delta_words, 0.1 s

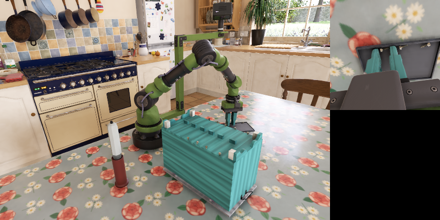R 324 483 937, 0 100 0, 99 0 13, 19. Camera 500, -2 39 92, 100 5 0

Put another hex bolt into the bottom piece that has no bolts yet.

R right 1 down 1 close 8
